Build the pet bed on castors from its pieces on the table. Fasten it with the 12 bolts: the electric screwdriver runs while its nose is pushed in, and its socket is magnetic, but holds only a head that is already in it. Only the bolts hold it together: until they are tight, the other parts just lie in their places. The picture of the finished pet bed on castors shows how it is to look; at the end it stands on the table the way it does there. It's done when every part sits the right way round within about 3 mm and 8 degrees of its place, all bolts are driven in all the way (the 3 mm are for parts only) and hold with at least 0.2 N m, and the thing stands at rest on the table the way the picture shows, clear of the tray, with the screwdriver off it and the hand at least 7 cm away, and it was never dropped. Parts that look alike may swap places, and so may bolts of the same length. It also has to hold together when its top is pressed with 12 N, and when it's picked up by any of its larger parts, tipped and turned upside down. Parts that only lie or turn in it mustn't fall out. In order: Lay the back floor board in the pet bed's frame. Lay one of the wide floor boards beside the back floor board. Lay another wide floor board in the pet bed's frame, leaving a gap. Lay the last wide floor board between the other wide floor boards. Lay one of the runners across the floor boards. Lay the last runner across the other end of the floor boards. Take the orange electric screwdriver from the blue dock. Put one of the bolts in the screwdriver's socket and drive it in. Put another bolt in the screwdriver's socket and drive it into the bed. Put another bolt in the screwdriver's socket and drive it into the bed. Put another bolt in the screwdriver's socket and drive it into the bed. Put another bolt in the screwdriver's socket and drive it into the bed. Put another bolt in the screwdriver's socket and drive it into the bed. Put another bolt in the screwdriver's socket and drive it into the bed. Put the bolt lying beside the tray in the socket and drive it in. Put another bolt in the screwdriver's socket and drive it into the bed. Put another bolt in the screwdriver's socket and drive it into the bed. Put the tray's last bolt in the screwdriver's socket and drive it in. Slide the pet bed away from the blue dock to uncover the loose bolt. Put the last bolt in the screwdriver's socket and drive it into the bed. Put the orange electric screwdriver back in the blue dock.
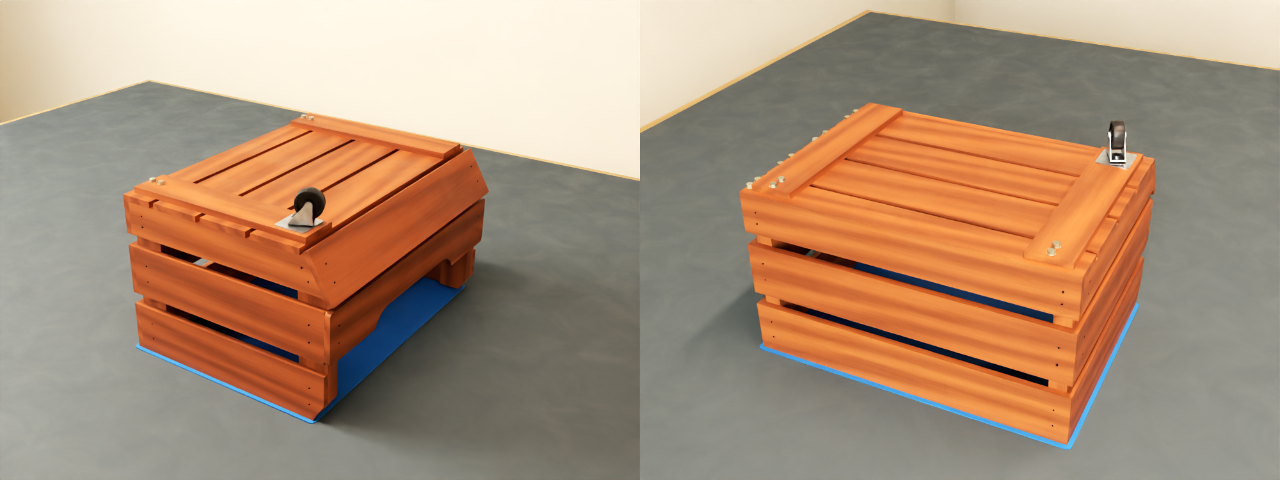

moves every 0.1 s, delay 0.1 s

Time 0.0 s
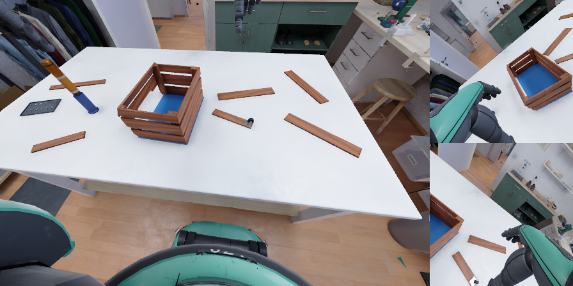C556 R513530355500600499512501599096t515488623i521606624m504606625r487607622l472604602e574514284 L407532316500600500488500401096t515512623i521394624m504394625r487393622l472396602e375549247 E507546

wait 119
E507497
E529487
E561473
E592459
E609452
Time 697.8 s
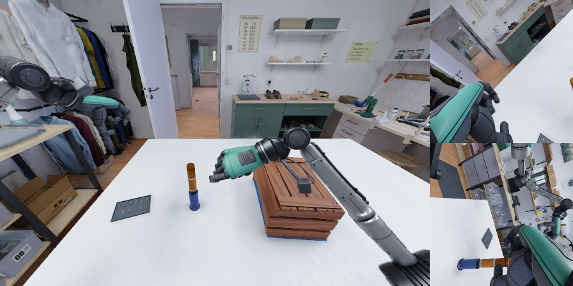C529 R503582328460578548412483455024t516520607i516574608m506544574r490540566l478539560e589590264 L423550352505598517475518405025t516481607i516425608m507456574r490460566l479461560e382554258 E500523

R478534512526498508500
R482534509526500506500
R486533507527502504500
R488533505527504502500
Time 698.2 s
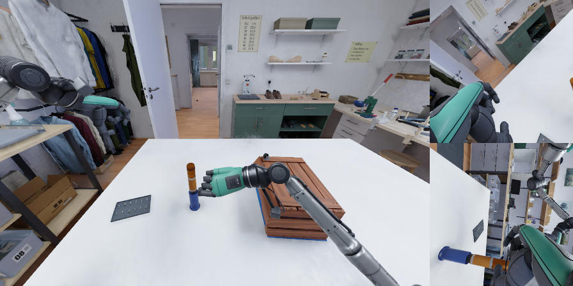C529 R494595333452552571415492448024t516520607i516574608m506544574r490540566l478539560e586600252 L423550352505598517475518405025t516481607i516425608m507456574r490460566l479461560e382554258 E500523

R490532504526505501500
R491530503524505501500
R494523503519504500500
R496515501513503500500
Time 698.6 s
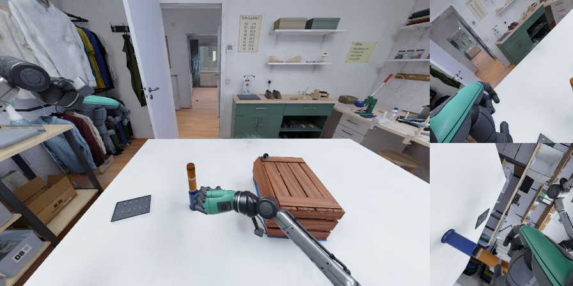C529 R490607336456522587412508454024t516520607i516574608m506544574r490540566l478539560e584606242 L423550352505598517475518405025t516481607i516425608m507456574r490460566l479461560e382554258 E500523

R498507501507502500500
hold
hold
hold
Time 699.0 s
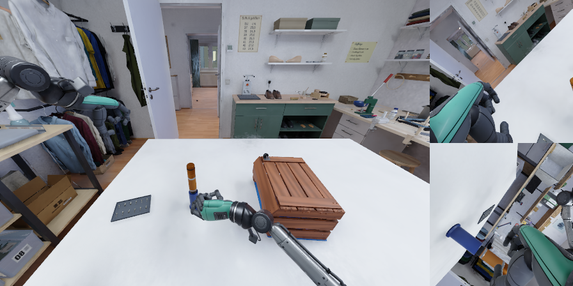C529 R489609336458515590411512457024t516520607i516574608m506544574r490540566l478539560e583607241 L423550352505598517475518405025t516481607i516425608m507456574r490460566l479461560e382554258 E500523

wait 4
Rt500499501i500502502m500500501
Rt501494509i500509511m499501514r500499506l501499501
Rt501484516i501520517m498515536r499504530l501497516
Rt499474515i502526513m498547547r498533553l498513540
Rt500475507i505520505m499559535r498556548l494546546
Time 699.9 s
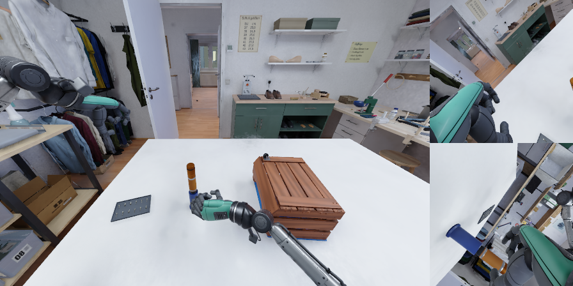C529 R489609336458515590411512457057t517504623i517595624m504558610r489543597l480536578e583606241 L423550352505598517475518405025t516481607i516425608m507456574r490460566l479461560e382554258 E500523

Rt499484501m500547515r499556526l490565526
Rt499493498i503504499m500523501r499538504l495548505
Rm500508500r500518498l500523494
Ri500501500m500503500r500509498l501509495
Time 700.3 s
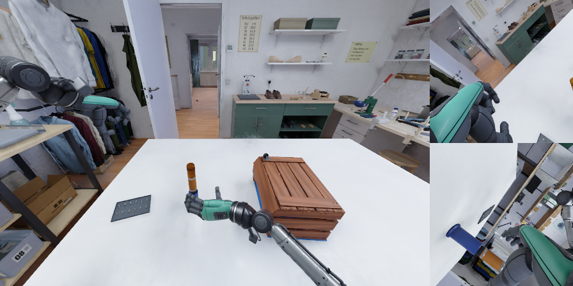C529 R489609336458515590411512457096t516488623i521606624m504605625r488603622l472599605e583606241 L423550352505598517475518405025t516481607i516425608m507456574r490460566l479461560e382554258 E500523

Rt499500500
hold
hold
hold
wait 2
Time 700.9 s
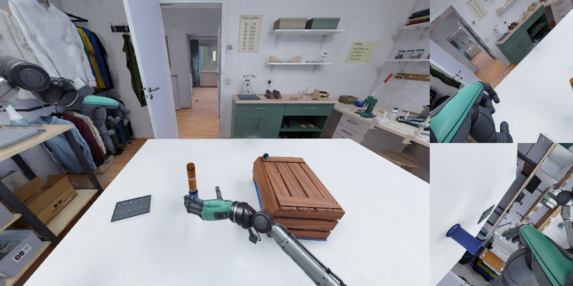C529 R489609336458515590411512457096t515488623i521606624m504606625r488607621l473601604e583606241 L423550352505598517475518405025t516481607i516425608m507456574r490460566l479461560e382554258 E500523

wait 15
R500500501
R498501503
R495501507
R492502514500499500500
R489502519
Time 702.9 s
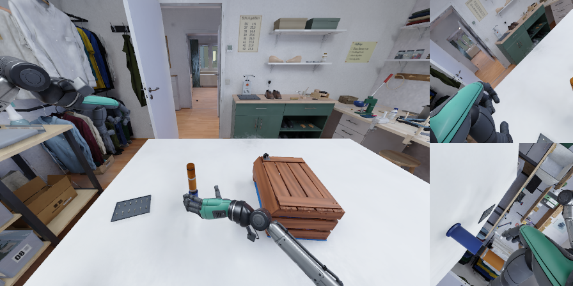C529 R487610339458515589411512456096t515488623i521606624m504606625r488607621l473601604e581606244 L423550352505598517475518405025t516481607i516425608m507456574r490460566l479461560e382554258 E500523

R488503523
R488504524
R488504524
R489503523
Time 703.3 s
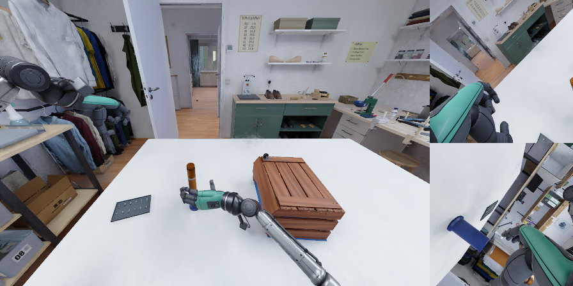C529 R482611349457514589411512456096t515488623i521606624m504606625r488607621l473601604e574605252 L423550352505598517475518405025t516481607i516425608m507456574r490460566l479461560e382554258 E500523

R489503523
R489504523
R490504520
R492502516e491494514
